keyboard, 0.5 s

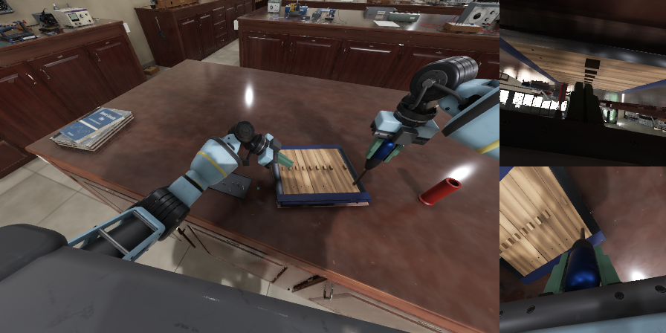R 368 343 334, 0 100 -1, 95 0 -31, 35. L 141 453 401, 81 58 -9, 11 0 99, 2. Base. Head 12 50. Camera 522, 0 76 65, 100 0 0

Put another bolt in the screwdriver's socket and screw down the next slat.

R> a6 r13 w2 e2 j1 x10
